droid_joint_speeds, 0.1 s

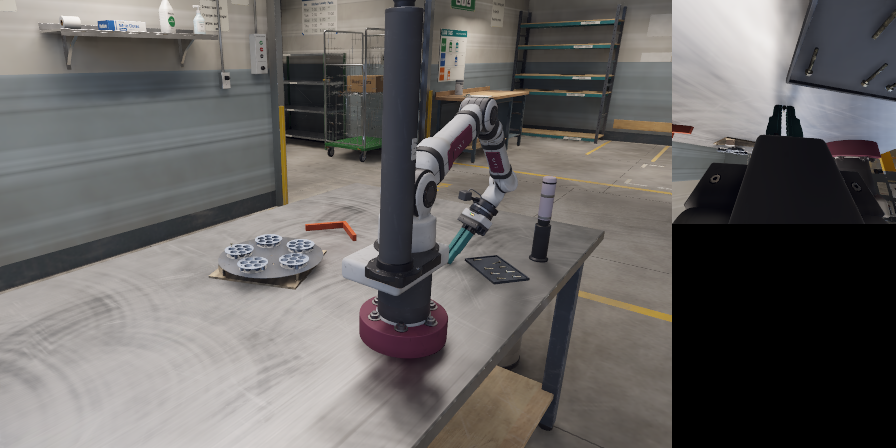R joints 88 64 75 -7 91 -6, 89 -360 17, 31 54 -79, -86 50 0, 6. Camera -425 704 510, 61 -72 -33, -77 -64 -1

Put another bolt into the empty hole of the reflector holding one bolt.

[-0.05, -0.22, 0.18, 0.03, 0.00, -0.08, 0.96]
